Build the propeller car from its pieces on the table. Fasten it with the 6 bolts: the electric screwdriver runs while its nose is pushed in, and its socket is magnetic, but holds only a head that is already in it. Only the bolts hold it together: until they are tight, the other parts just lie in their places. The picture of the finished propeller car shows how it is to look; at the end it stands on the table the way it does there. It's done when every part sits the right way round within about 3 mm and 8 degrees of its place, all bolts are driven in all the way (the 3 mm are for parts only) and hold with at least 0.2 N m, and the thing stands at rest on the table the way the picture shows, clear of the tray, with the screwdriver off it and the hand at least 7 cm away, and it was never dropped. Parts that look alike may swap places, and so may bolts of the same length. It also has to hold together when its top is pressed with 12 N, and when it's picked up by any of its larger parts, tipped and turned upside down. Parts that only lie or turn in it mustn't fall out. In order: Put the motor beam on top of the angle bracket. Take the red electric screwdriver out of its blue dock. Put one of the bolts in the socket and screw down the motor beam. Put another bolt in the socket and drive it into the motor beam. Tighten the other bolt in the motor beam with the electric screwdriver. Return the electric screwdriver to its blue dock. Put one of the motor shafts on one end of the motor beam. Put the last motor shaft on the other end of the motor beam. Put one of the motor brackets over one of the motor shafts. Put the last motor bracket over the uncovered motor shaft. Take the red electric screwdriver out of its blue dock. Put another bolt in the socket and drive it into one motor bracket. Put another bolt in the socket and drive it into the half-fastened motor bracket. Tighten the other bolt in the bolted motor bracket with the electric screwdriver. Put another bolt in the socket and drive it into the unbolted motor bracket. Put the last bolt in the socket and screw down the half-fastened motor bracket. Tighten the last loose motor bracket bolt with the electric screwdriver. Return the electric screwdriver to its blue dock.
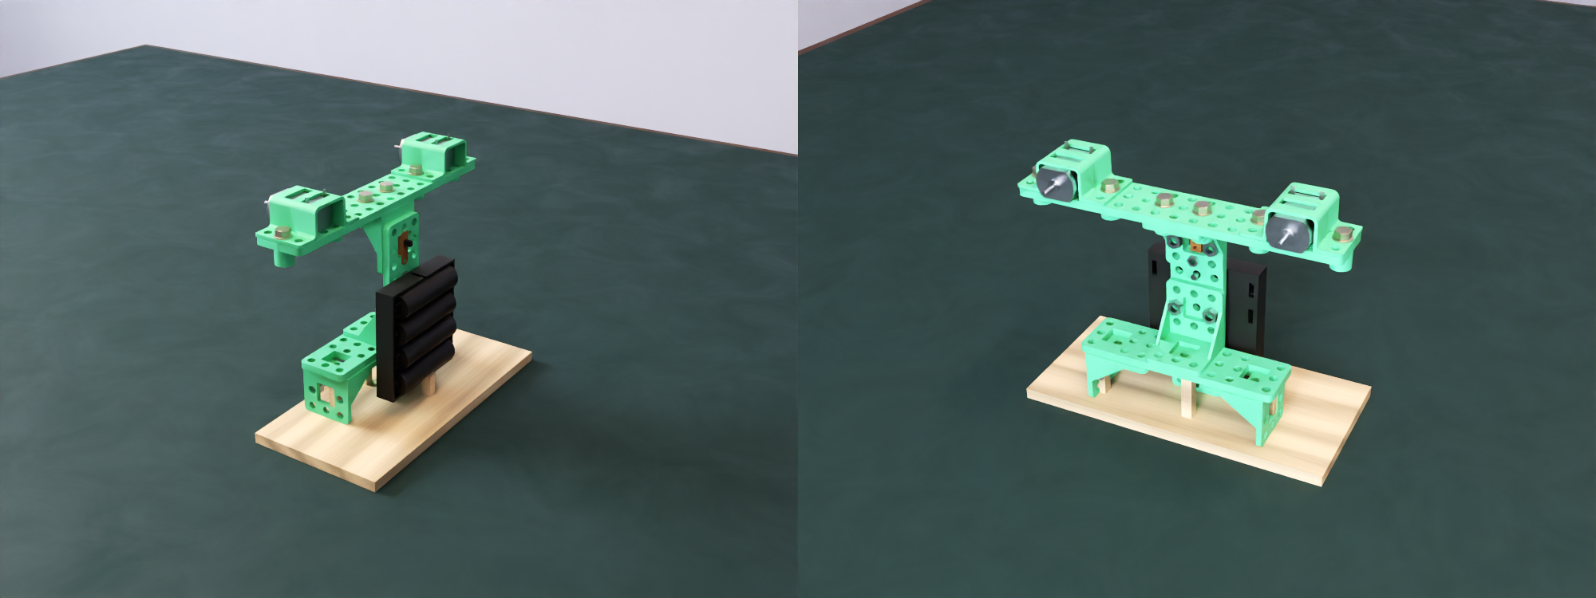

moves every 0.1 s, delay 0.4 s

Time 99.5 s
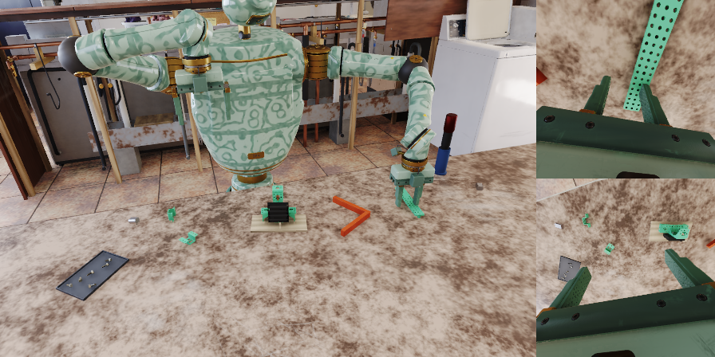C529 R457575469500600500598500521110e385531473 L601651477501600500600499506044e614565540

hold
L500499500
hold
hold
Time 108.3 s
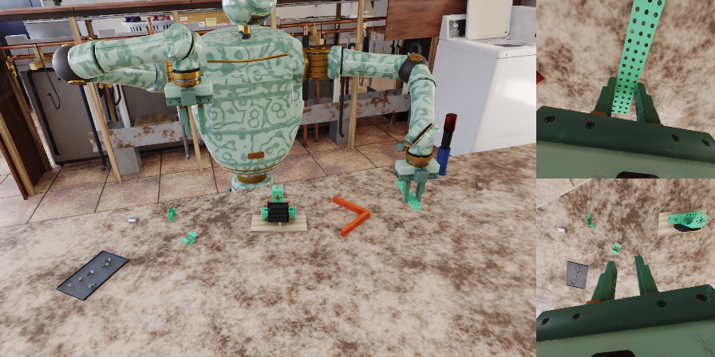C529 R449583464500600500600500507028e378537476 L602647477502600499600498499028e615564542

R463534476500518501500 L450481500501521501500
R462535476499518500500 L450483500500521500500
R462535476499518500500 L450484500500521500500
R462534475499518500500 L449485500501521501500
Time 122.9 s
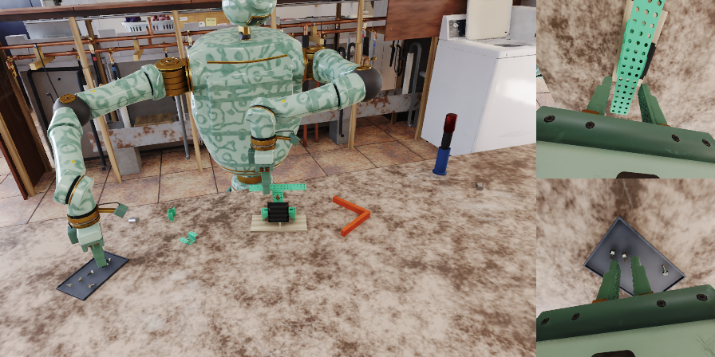C529 R386650422500600500548500412018e362569486 L495628468500600497496497400040e563559487

L514483506500505500516
L527482512500508500500
L538482518500510500500
L545483521500511500500
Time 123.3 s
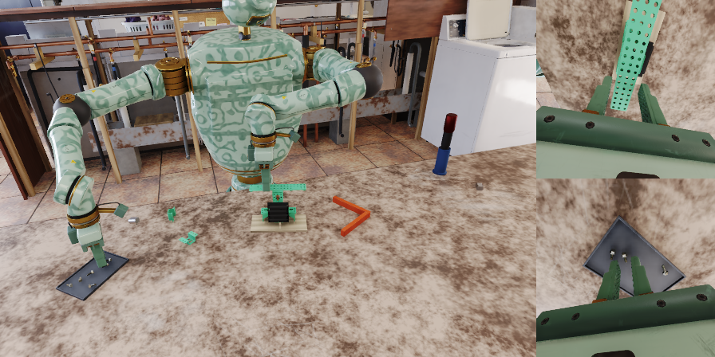C529 R386650422500600500548500412018e362569486 L495625468500600497496497400040e563557487

L548484522501512499500
L549485522501512499500
L549487522501512499500
L550488522501512499500
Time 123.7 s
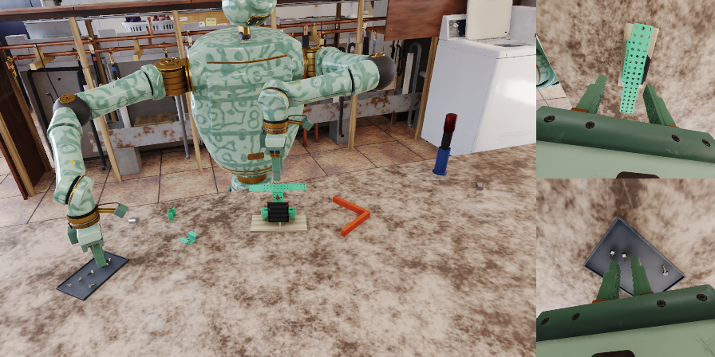C529 R386650422500600500548500412018e362569486 L505617472499600497486497401056e575553492

L550488522501512499500
L551488522501512499500
L551488522501512499500
L551487523501512499500
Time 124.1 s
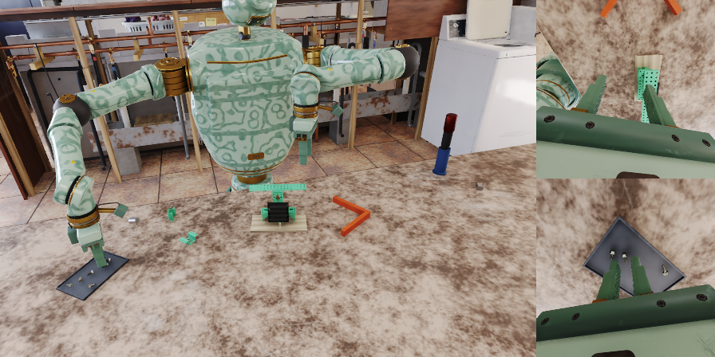C529 R386650422500600500548500412018e362569486 L526610481499600497468497405056e594550507

L552487523501512499500
L551489523501512499500
L550491523501512499500
L549492523501512499500
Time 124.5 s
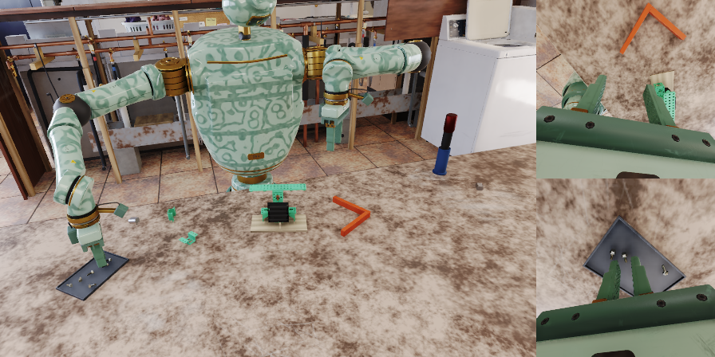C529 R386650422500600500548500412018e362569486 L548605490499600498452498412056e610551529

L550492522501513499500
L551492522501512499500
L551492521500512499500
L551492522500512499500
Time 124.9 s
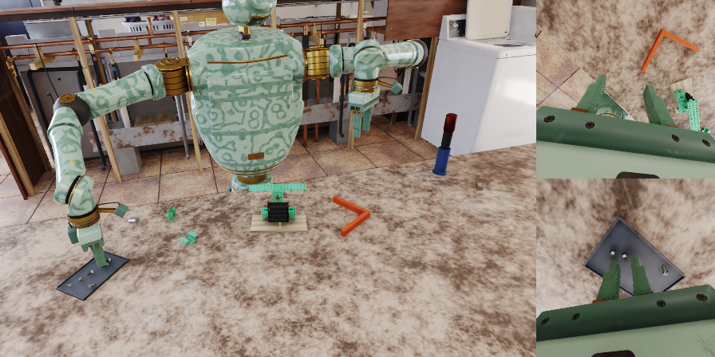C529 R386650422500600500548500412018e362569486 L569600500499600499437498423056e617555555

L551491523501512499500
L552492523501512499500
R500500500 L552494522501512499500
L551496522501512499500
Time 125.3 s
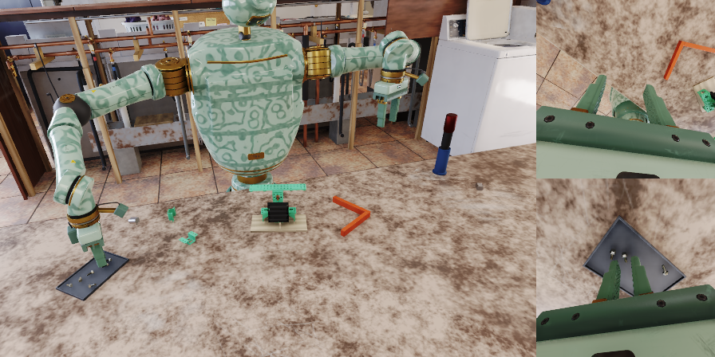C529 R386650422500600500548500412018e362569486 L591597509499600499424499435056e616559576

L551497523500512499500
L552497522500512499500e495496512
L551498521500512499500
L547500520501511499500
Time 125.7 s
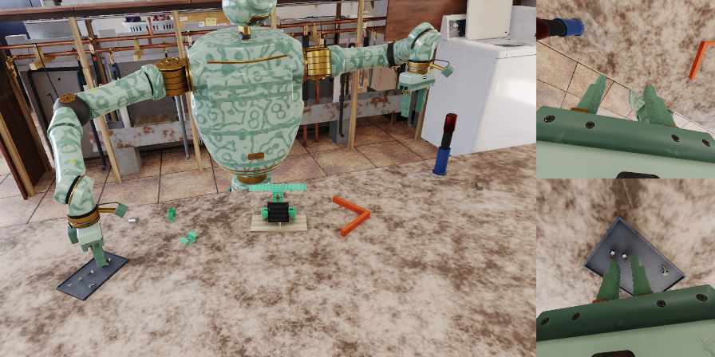C529 R386650422500600500548500412018e362569486 L613594519499600500413500450056e613561588

L542503518501510499500
L531507513501508499500
L520509508500505499500
L510506503
